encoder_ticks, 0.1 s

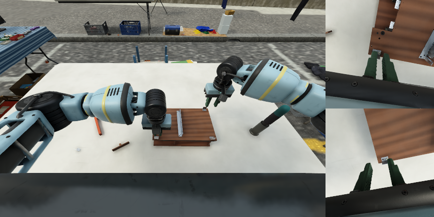R joints 96 41 -82 88 -101 88 47, 544 -250 156, 1 -1 -100, 1 100 -1, 34. L joints 92 18 -90 105 73 -89 -94, 399 23 120, 0 0 -100, -2 -100 0, 12. Torso joints 461. Base. Camera 155 0 611, 62 0 -78, 0 -100 0
3140,2518,1111,3048,902,3047,2578,34,3100,2258,1022,3248,2876,1037,977,12,461,0,0,2048

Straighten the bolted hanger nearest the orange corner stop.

3142,2564,1118,3114,911,3061,2598,34,3097,2258,1020,3247,2871,1040,977,12,461,0,0,2048
